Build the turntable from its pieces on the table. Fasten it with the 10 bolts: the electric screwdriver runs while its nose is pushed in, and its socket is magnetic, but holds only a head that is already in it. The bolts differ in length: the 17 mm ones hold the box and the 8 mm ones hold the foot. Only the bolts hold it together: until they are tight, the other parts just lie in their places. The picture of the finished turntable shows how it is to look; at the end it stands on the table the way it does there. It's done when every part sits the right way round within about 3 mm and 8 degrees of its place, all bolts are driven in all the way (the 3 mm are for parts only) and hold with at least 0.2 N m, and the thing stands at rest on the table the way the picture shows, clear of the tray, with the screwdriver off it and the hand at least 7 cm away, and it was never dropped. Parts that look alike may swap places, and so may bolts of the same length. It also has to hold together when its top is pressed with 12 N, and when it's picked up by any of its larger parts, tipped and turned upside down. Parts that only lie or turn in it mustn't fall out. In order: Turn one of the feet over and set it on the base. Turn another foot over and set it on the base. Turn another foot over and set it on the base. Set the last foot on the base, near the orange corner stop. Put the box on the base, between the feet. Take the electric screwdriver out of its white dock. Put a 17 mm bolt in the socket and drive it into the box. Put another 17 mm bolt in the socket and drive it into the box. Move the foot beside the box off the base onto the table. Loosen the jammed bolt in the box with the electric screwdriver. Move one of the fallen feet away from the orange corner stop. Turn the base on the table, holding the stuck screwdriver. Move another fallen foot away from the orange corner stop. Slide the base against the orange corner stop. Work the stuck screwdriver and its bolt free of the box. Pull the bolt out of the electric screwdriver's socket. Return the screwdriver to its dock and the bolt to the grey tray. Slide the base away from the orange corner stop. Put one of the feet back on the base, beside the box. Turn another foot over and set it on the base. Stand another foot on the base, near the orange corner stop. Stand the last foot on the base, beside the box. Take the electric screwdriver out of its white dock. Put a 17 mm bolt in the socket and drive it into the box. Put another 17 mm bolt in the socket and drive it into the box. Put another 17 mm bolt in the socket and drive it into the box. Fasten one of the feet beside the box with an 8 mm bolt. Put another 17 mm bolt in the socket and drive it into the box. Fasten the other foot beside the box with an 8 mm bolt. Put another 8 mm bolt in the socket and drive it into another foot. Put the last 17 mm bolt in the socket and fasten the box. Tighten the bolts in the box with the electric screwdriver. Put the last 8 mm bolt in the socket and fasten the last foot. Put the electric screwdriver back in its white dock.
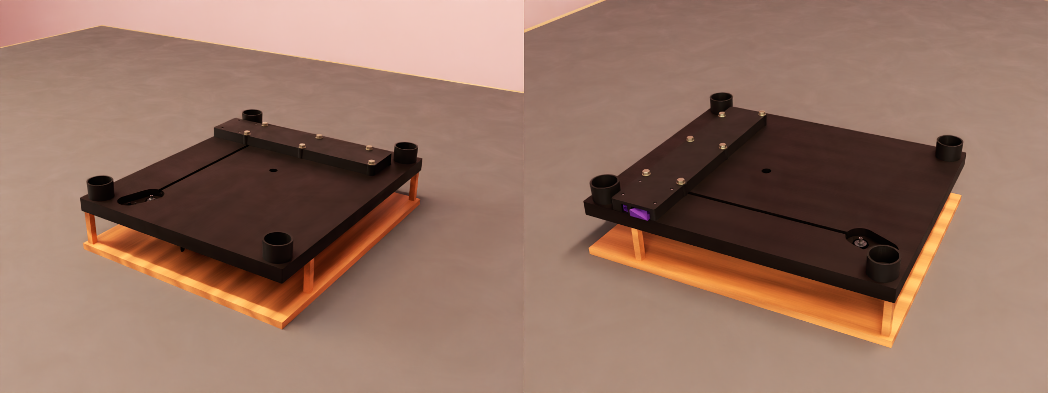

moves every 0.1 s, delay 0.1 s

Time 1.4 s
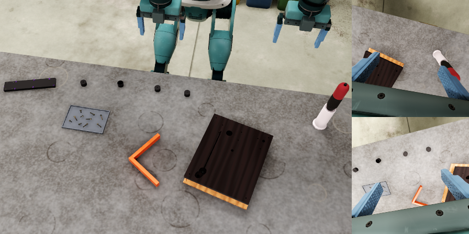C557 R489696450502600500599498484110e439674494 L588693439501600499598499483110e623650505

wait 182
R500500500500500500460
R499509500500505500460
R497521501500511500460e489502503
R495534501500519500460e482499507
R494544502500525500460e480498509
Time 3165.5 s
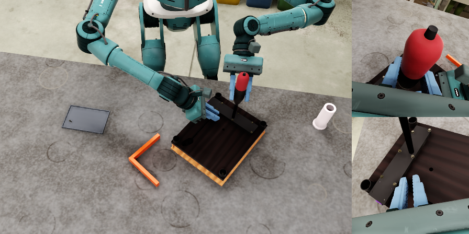C557 R536752413572569498499498400011e436701453 L549716401488552415401500514034e619701484

R500506500
hold
hold
hold
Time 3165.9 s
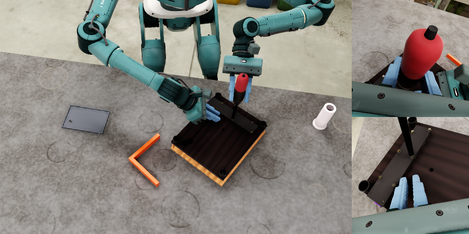C557 R536753413573568497499498400011e436702453 L549717401488552415401500514034e619701485

L500500500
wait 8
L501501499
L501504499
L501505499
L500504500
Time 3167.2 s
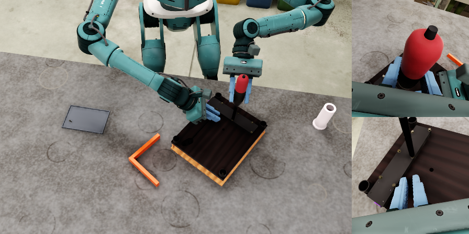C557 R536753413573568497499498400011e436702453 L549718401488552415401500514034e619702485

L500503500
L500502500
L500501499
hold
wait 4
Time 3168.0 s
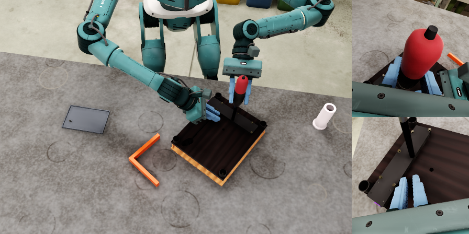C557 R536753413573568497499498400011e436702453 L549719401488552415401500514034e619702485

hold
L500502500
L500505500
L500507499
L501509499
L501509499
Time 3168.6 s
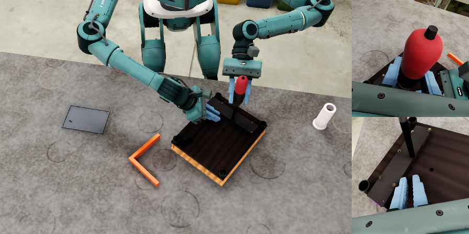C557 R536753413573568497499497400011e436702453 L549720401488552415401500514034e619703485

hold
hold
L500506499
hold
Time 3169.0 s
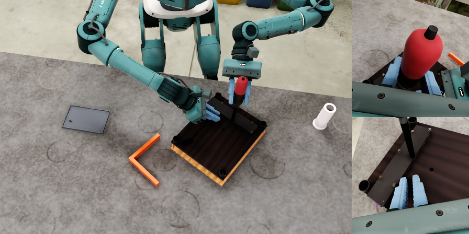C557 R536753413573568497499497400011e436702453 L549721401488551415401500514034e619703485

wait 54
L500505499
L500497499
L500488499
L500484499
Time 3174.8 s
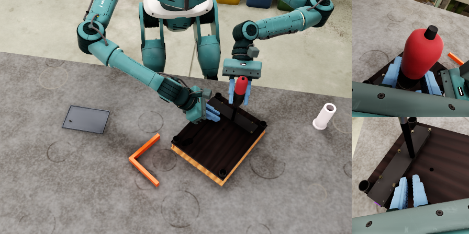C557 R536753413573568497499498400011e436702453 L549720401488552415401500514034e619702485

R499505501 L500478500e499487499
R496496501 L500488500
R493487500500501501503
R484481498503506499503
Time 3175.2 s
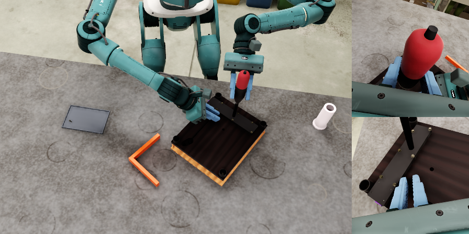C557 R536752413572569498499498400011e435700453 L549713401488552415401500514034e619699484

R475482498506513498497
R469489498509521498500 L500498501
R466494498511526497500
R464497498512529496500
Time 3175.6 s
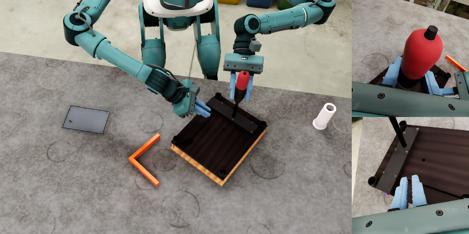C557 R524745413572568487474509404008e421691458 L549714401488552415401500514034e619699484

R464498497512529496500
R463497496513529496500
R463497496513529496500
R463498498513530497500e493463518
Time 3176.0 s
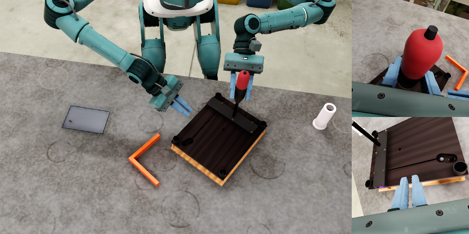C557 R510744411568567470441525423008e413682463 L549714401488552415401500514034e619699484

R463499499513530497500 Le500499499
R465499499513528497500e493477516
R467497499512527497500e481496512
R466499499512528496500e473514512 Le499502500
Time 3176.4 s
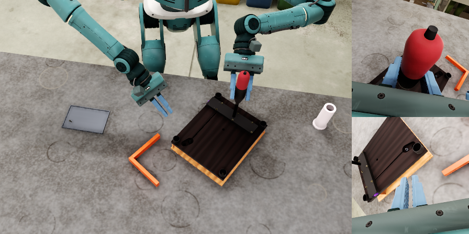C557 R493742411553572455415541466008e407669472 L549713401488552415401500514034e619697484

R463502499513529496500e471525514 L500502500
R462500499513530497500e474526514
R462500500513530497500
R462502500513530496500
